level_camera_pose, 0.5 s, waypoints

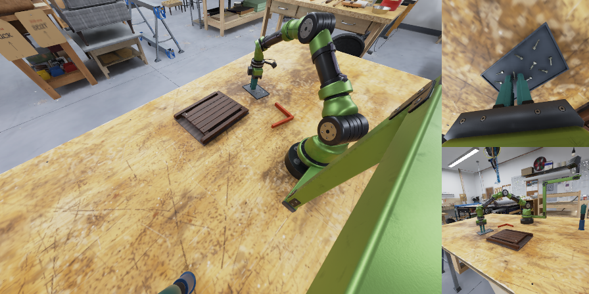R 194 518 810, 0 100 1, 7 1 -100, 13. Camera 536, 0 82 57, 100 0 0
R549629453500600501507501400013

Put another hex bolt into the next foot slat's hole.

R549630453500600501507501400007
